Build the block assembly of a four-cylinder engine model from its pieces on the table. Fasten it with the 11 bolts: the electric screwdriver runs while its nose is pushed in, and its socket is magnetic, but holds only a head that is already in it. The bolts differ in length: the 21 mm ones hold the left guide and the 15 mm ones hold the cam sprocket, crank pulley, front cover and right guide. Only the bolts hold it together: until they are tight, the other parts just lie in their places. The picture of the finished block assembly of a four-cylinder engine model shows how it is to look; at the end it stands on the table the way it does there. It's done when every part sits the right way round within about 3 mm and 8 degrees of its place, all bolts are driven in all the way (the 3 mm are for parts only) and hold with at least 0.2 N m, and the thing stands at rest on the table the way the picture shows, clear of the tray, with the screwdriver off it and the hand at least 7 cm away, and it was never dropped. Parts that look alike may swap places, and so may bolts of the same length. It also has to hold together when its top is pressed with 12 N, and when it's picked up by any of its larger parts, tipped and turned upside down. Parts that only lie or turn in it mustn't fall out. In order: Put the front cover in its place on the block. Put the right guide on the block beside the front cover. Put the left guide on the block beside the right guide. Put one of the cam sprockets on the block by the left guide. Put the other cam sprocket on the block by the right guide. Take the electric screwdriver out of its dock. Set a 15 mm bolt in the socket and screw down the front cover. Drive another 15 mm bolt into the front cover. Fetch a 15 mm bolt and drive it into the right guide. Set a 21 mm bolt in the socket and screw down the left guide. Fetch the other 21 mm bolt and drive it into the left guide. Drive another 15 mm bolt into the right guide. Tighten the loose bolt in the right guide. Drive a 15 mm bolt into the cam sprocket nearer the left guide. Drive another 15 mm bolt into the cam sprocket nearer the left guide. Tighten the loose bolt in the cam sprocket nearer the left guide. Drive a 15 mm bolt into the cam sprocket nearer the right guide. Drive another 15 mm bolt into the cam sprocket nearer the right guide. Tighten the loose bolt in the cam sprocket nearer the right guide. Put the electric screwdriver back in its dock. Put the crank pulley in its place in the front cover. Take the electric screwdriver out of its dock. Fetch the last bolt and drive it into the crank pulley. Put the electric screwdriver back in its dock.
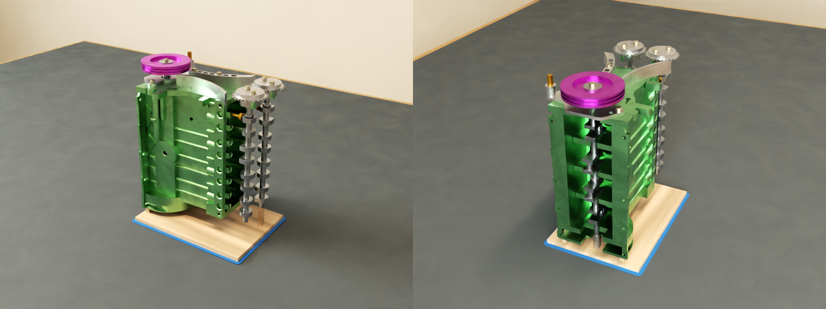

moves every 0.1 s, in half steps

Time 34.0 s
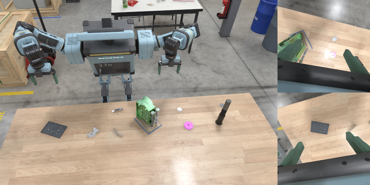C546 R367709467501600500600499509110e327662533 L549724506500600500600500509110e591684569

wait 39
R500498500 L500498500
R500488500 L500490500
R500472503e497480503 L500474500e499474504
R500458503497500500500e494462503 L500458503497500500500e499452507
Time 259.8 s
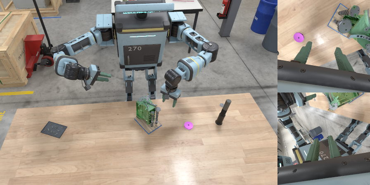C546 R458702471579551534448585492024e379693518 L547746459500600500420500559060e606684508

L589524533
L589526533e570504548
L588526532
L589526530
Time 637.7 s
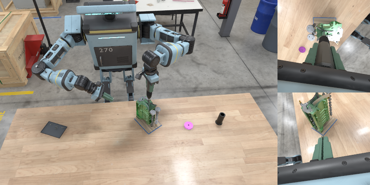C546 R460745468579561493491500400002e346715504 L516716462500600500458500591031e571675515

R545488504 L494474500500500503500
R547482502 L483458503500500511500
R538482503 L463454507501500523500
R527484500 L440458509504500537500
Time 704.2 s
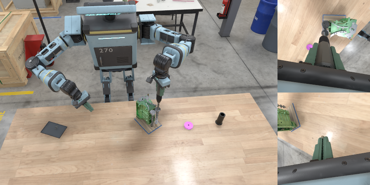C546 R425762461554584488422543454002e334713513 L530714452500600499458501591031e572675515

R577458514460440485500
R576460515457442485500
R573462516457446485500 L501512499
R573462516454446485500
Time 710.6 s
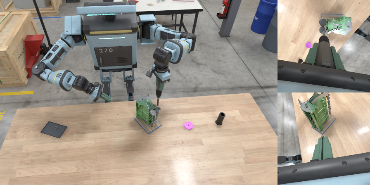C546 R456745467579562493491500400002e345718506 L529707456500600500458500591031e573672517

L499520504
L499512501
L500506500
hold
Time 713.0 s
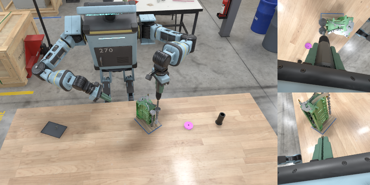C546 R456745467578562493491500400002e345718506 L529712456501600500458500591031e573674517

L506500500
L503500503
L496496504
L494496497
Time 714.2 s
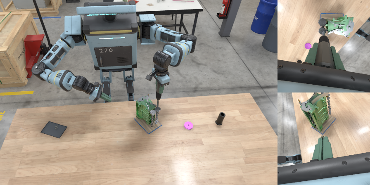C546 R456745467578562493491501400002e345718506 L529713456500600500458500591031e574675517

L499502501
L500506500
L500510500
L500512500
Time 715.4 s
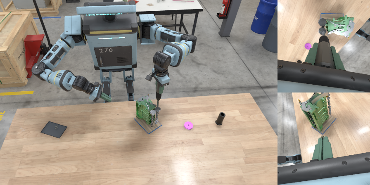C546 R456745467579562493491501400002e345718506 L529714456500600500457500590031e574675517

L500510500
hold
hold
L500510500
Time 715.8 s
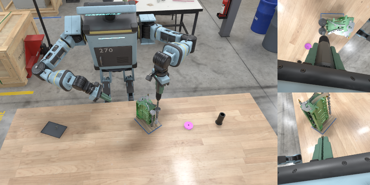C546 R456745467579562493491500400002e345718506 L529714456500600500457500591031e574675517

hold
L500512500
hold
hold
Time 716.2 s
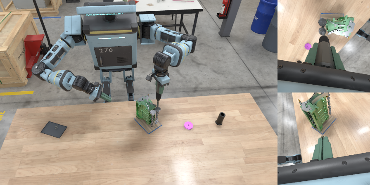C546 R456745467579562493491500400002e345718506 L529714456500600500457500590031e574675517

L499510499
hold
L500512500
hold
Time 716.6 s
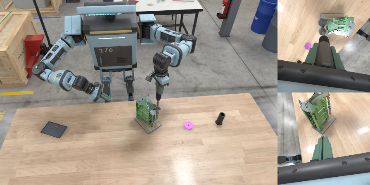C546 R456745467578562493491501400002e345718506 L529714456500600500457500590031e574675517

hold
hold
hold
L499512499
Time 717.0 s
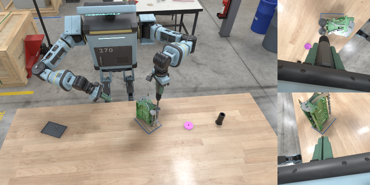C546 R456745467579562493491500400002e345718506 L530714456500600500457500590031e574675517

hold
hold
hold
hold
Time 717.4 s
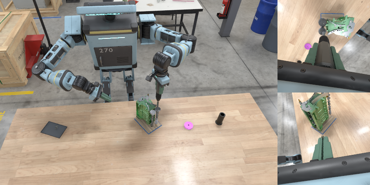C546 R456745467579562493491500400002e345718506 L529714456500600500457500590031e574675517

L500512500
hold
hold
hold
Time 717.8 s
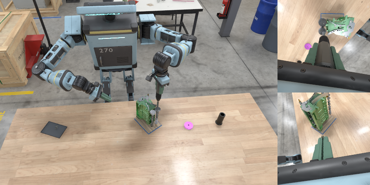C546 R456745467579562493491500400002e345718506 L529714456500600500457500590031e574675517

hold
hold
hold
hold
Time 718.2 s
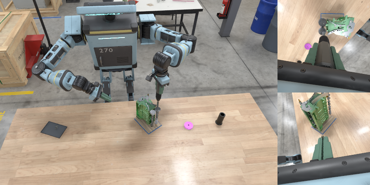C546 R456745467579562493491500400002e345718506 L529714456500600500457500590031e574675517

hold
hold
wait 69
R506500500 L500510500
R513500501 L500506500
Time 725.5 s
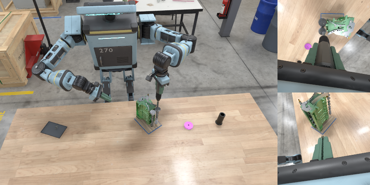C546 R457745467579562493491500400002e345718505 L529714456500600500457500590031e574675517

R526498502 L501498499
R540494501 L501490499
R547490502e534494475 L497482500500500503500
R545484501 L492468500
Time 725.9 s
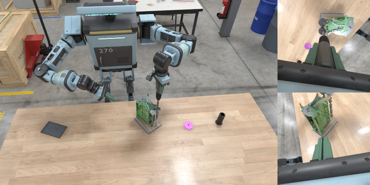C546 R464744467578562493491501400002e351718502 L530713456500600500457500590031e574675517

R537480501 L475456507499500510500
R524482500 L457466512501500517500
R514486499 L437476515502500524500
R508490500 L419484523504500531500
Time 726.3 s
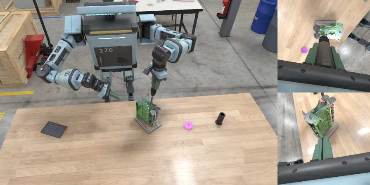C546 R470740467578562493491500400002e356717498 L521705458488599500458495590031e573673516

L408490526504500537500
R500498500 L405490526504502537500
L410492523503502535500
L424492520504500531500
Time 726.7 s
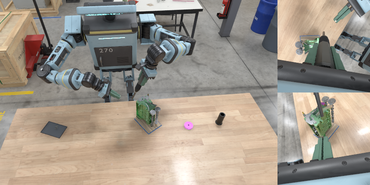C546 R471739467578562493491500400002e356717498 L501703463463593503462482591031e572678515

L444492514504500525500
L462494511502500515500
L480496506500500508500
hold
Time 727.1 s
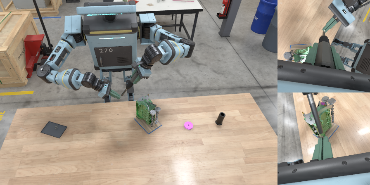C546 R471739467578562493491500400002e356716498 L492702466451587504464475590031e571681514

L499498501
R500500500 L500498500
hold
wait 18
R504496501
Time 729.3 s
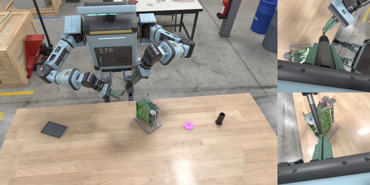C546 R471739467578562493491501400002e356717498 L492702466451587505465475590031e571681514

R510494504
R510492504
R506492503
R500492503
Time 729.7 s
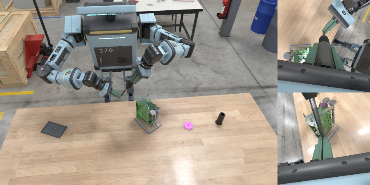C546 R472738468578562493491501400002e357716497 L492702466451587505465475590031e571681514

R497492503
R501496499
R505500494
R504498498
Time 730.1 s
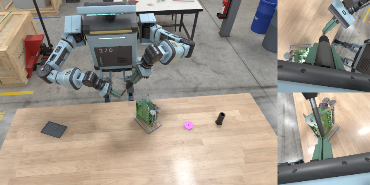C546 R472738468578562493491501400002e358716497 L492702466451587504464476590031e571681514

R502496504 L499502501501500501500
R497494503
R496494496
R500494494
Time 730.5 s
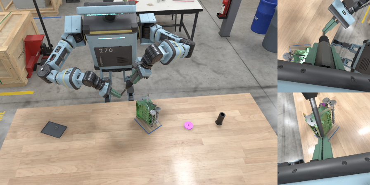C546 R472737467578562493491501400002e357716497 L492702466450586504464475590031e571681514

R506496500
R509492502
R509488502
R507486501 L496502502
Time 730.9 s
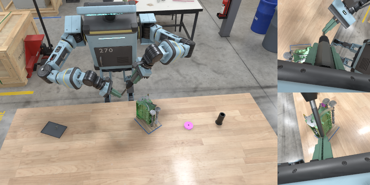C546 R473737468578562493491501400002e358715496 L492702466451587505464475590031e571681514

hold
R506490500497500483500
R507490498496500469500
R504494501498498473500
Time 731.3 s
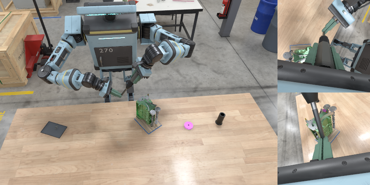C546 R473736467585553492490500400002e356719499 L492702466451587505464475590031e571681514

hold
R501498501
R499506501
R496506502
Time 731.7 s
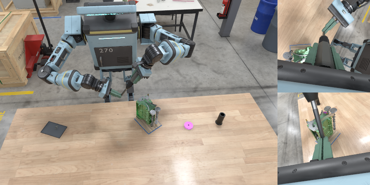C546 R473737468586550492491500400002e355721500 L492702466451587505464475590031e571681514

hold
hold
hold
hold
hold
R501498501
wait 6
R500500500499500499514
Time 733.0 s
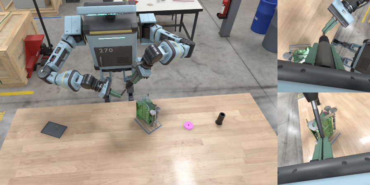C546 R473737468586550492491500400002e355721501 L492702466451587505465475590031e571681514

hold
hold
R500502500
hold
hold
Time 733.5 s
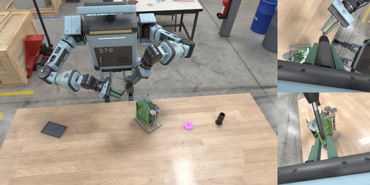C546 R473737468586550492491500400016e355721501 L492702466451587505464475590031e571681514

hold
hold
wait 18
R497498500 L507496495500500497500
R493496502 L517496488498500493500
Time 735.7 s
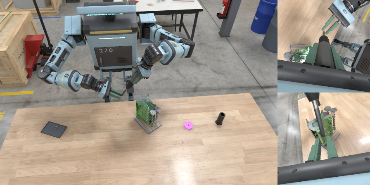C546 R472737468586550492491500400016e355721501 L493702465452588505464476590031e571681514

R482494502503502500500 L536496476498500482500
R469494501504506501500 L559496462497500470500
R452500499510516504500 L576492450496500463500
R437510494516526506500 L587490441496500458500
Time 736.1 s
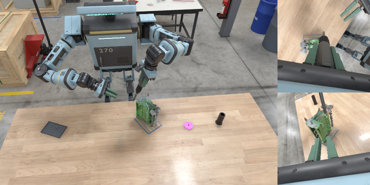C546 R464737468585552488483505402016e349720503 L506701456473596503460486591031e568675512

R426526489520534508500 L586494443496500458500
R417540486526542507500 L576500448497500462500e473466488
R410546485529548510500e446490543 L555510461496500472500e480468495
R407546485530550512500 L535518477497500483500
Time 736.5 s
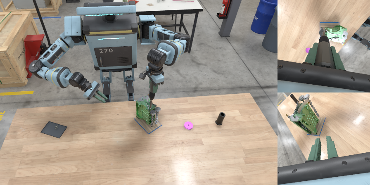C546 R446745464574561472451520415016e338719512 L520703447498600500458499591031e562669509

R405544485530550512500 L519518491497500492500
R408552488530548512500 L507524498
R409546484529550510500 L501510499
R412544486530550512500
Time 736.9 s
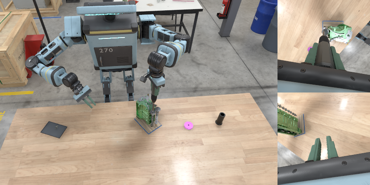C546 R426755461557574463423532445016e330717520 L522706446500600500458500591031e563669509

R412546489530550512500 L499498501501500499500
R410546491530548512500e481486518
R406546492530550512500 L500498500
R408544494529550510500
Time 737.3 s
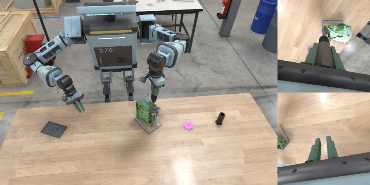C546 R406765459536586464407533485016e325714525 L522707446500600500458500591031e562669509

R408546494529550510500
R409546495530548512500
R408546494530548512500
R409544492530548512500
